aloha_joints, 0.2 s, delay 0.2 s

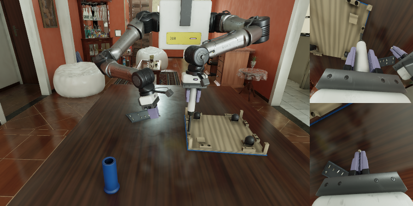R joints 48 36 -62 90 -114 76 -30, 548 -168 93, 7 28 -96, 96 -26 -1, 2. L joints 86 10 -105 78 88 -73 -111, 564 -12 182, 3 -1 -100, 1 -100 1, 30. Torso joints 377. Base. Camera 1295 -159 466, -92 -1 -39, -1 100 1
[1.505, 0.174, -1.827, 1.354, 1.541, -1.280, -1.940, 0.32, 0.840, 0.624, -1.079, 1.571, -1.992, 1.328, -0.520, 0.02, 0.377, 0.000, 0.000, 0.000]

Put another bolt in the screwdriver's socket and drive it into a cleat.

[1.501, 0.175, -1.831, 1.355, 1.539, -1.277, -1.940, 0.01, 0.592, 0.713, -0.882, 1.619, -1.623, 0.964, -0.931, 0.00, 0.377, 0.000, 0.000, 0.000]
